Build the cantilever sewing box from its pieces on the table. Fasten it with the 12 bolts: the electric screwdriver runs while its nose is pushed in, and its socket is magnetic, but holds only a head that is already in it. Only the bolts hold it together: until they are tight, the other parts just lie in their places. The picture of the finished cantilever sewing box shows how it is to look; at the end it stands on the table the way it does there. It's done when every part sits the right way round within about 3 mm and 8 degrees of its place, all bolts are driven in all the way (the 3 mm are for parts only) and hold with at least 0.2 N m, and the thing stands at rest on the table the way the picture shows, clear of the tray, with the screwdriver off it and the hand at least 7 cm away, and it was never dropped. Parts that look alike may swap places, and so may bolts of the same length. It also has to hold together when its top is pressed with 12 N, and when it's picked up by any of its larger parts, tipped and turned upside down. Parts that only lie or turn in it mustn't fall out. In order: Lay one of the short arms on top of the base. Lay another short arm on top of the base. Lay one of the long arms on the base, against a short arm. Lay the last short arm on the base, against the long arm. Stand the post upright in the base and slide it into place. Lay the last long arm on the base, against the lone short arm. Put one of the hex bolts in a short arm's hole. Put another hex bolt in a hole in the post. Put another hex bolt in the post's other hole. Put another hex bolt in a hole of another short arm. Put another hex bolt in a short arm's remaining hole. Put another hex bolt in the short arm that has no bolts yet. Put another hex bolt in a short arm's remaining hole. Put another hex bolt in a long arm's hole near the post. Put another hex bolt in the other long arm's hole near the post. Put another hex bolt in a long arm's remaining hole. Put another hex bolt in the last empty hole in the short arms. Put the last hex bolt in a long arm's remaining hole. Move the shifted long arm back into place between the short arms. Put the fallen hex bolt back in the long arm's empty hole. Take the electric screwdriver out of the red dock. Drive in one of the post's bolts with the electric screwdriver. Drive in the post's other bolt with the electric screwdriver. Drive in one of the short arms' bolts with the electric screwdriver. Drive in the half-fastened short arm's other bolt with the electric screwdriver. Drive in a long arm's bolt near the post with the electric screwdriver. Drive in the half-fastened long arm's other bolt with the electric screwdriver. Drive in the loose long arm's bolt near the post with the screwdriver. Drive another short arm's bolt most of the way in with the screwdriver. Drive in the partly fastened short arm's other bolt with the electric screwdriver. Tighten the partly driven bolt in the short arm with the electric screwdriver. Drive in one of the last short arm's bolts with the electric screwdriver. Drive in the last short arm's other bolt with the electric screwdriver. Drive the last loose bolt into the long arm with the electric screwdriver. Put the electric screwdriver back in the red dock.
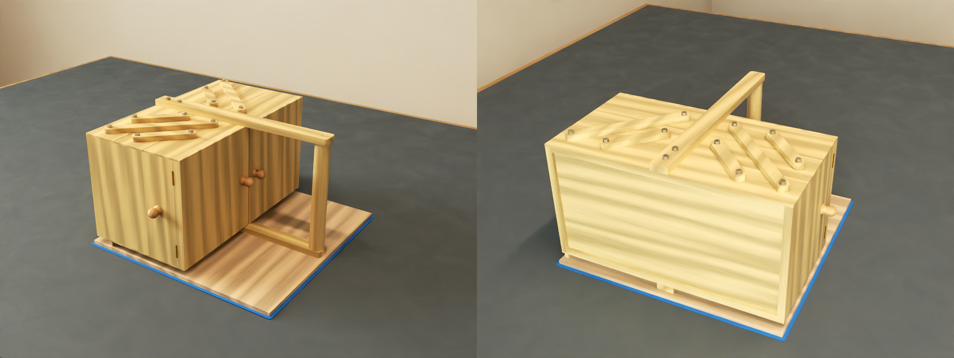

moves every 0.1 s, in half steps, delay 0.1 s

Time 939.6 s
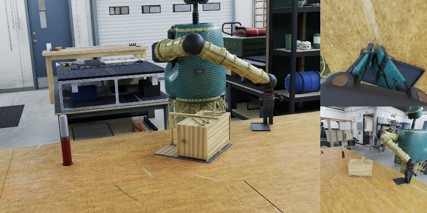C513 R649649782504599511482512402010e543535752

R500506502
R500500500
hold
hold
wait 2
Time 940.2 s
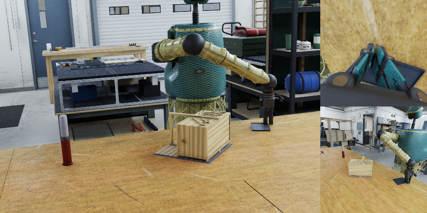C513 R649649782504599511481512402010e543535753

hold
R498500502500500500503
R498500502498500500503
R500500500498500500503
R500500500500500500495
R500498498
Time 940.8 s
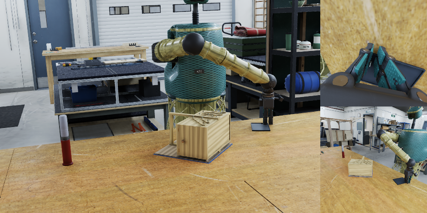C513 R649649782504599511481511402009e544535753

R499500494
R499500494
R499500494
hold
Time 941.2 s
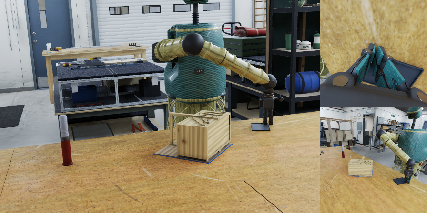C513 R649649781504599511481511402007e543535752

R501500496
R500498498
hold
R500500500500500500503
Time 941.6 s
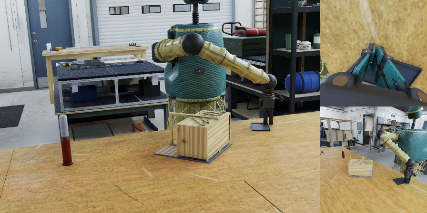C513 R649649780504599511481511402007e543535752

hold
hold
hold
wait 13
R500494500
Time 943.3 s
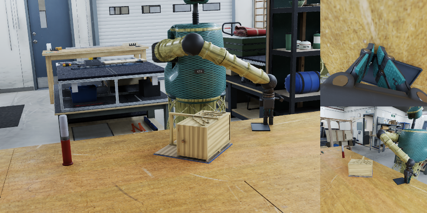C513 R649649780504599511481512402010e543535752

R498488500498502500510
R498482500494508501500
R498480500488516502512
R500482500485518504500
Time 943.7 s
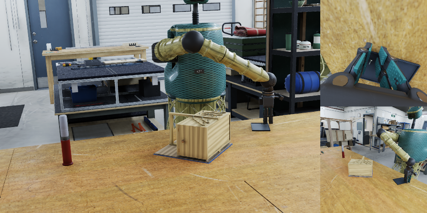C513 R648647780504600508477508403025e543532753

R502486500487516504500e522466515
R502492500492512503500
R500496498
hold
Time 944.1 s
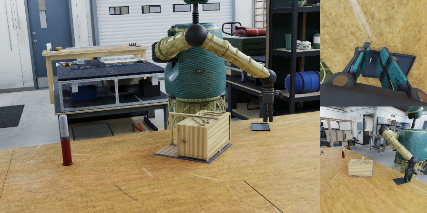C513 R648644780502600499467500406027e547524756

hold
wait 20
R500502502500498500500
R500506502500494500491
R500508502500492500500
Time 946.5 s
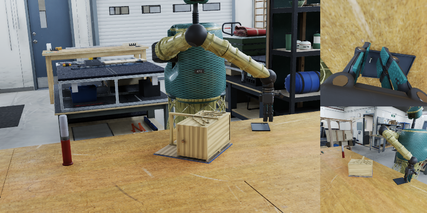C513 R648644780502600499468500405027e548524756

R502508502500492500484
R502510502500492500500
R502512502500492500500
R502512502
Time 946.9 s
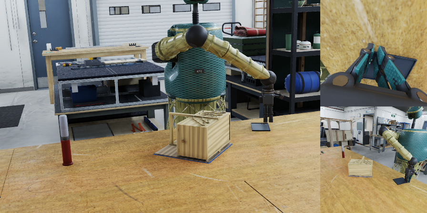C513 R649646780502600500473500404011e548525756

R500512502500498500500
R500512500
R500510500
R500508500
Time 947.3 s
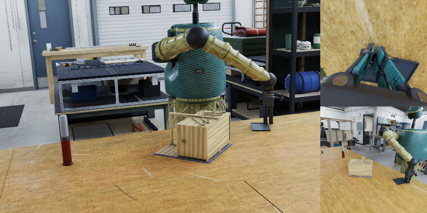C513 R649649780502600500476500403011e549527756

R500506500
R500504498
R500500500
hold
hold
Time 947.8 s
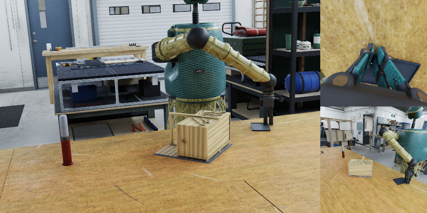C513 R649650780502600500476500403011e550528756

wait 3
R500500500500500500495
R500500500500500500495
R500500500500500500492
hold
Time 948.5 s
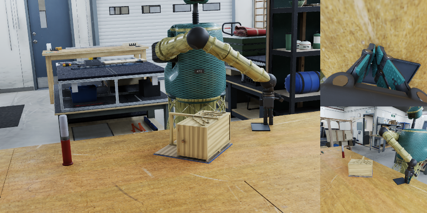C513 R649650780502600500476500403006e550527756

hold
hold
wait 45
R500498500
R500494500
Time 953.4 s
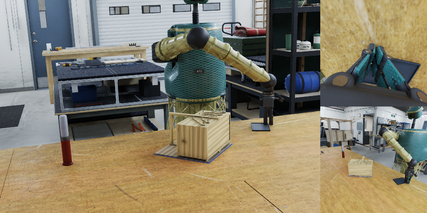C513 R649650780502600500476500403006e550527756

R498486500
R493478495498500498500
R485470488497500494500
R475462477496500487500
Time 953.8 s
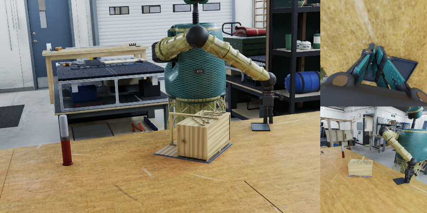C513 R648647780502600499476500403006e548525756

R466456465496500483500e425466486
R453454456495500479500
R444452448492500473500e387464485
R437452441490500468500
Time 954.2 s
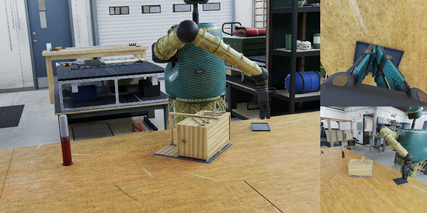C513 R641638773514599495476499403006e534517754

R434454437490500468500e364478490
R434458435490500468500
R434458435490500468500e357502499
R432460435490500468500
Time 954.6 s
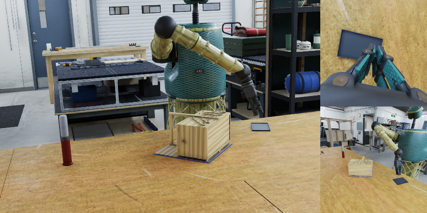C513 R627629760537592488475497403006e505512752

R430460434490502466500e350528508
R432456435490502466500
R434454435490500466500e354546523
R434456435488500468500
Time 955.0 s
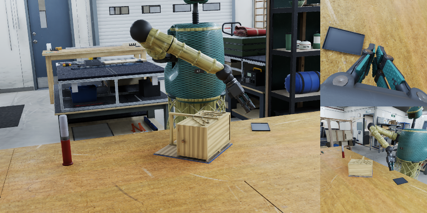C513 R613619746558580481473496404006e474516754

R430458434488500468500
R430458436488500466500
R431458438490500466500
R434462437490500466500
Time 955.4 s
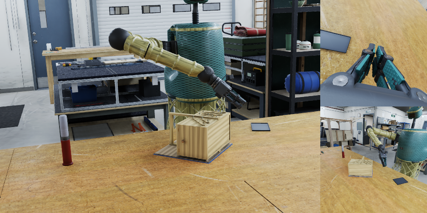C513 R598610732574562475473495404006e446526762

R436464437490500466500
R436466437488502466500
R437466439490502468500
R447474445492500473500
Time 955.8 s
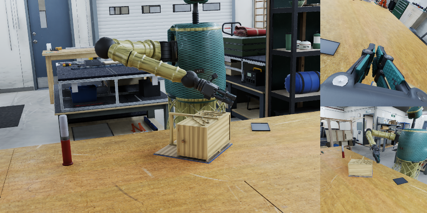C513 R584602719587541471471494404006e426538772

R462482455493500479500
R476494469494500485500
R483498480497502490500
R493502491499502494500
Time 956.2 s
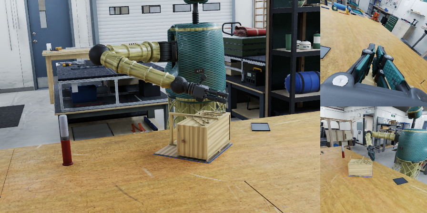C513 R574598709592525470470494405006e419546777

R501504496
hold
hold
hold
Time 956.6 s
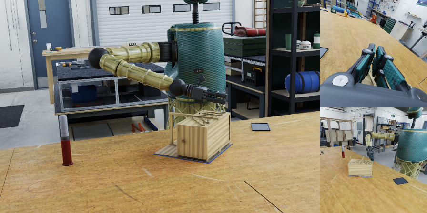C513 R573598708592522469470494405006e417550778

hold
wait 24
R502502498
R501506494
R501510490
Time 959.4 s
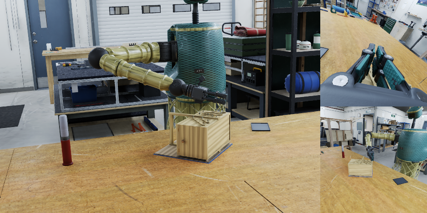C513 R573598708592522469469494405006e418550778

R500514488
R501516490
R503516494
R503512496
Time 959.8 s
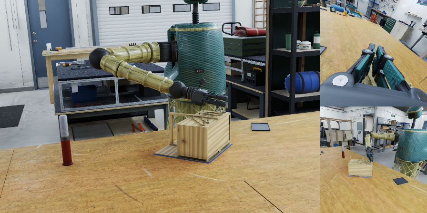C513 R573601706592522469470494405006e419550777

R500506498
hold
hold
hold
